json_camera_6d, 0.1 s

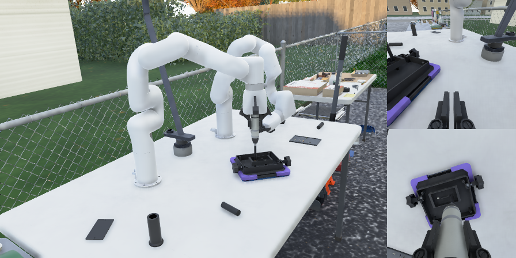R 267 -26 1395, 7 95 31, -99 3 16, 33. L 328 12 1691, -79 47 -39, -54 -24 80, 6. Camera 677, -7 -94 -32
{"right": {"position": [0.267, -0.026, 1.395], "rotation": [-0.140, 0.320, -0.937, -0.987, 0.026, 0.157], "gripper": 0.033}, "left": {"position": [0.328, 0.012, 1.691], "rotation": [-0.286, -0.846, -0.450, -0.541, -0.245, 0.805], "gripper": 0.006}}

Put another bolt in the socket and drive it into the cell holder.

{"right": {"position": [0.267, -0.024, 1.396], "rotation": [-0.140, 0.320, -0.937, -0.987, 0.026, 0.157], "gripper": 0.000}, "left": {"position": [0.328, 0.012, 1.691], "rotation": [-0.286, -0.846, -0.450, -0.541, -0.245, 0.805], "gripper": 0.008}}
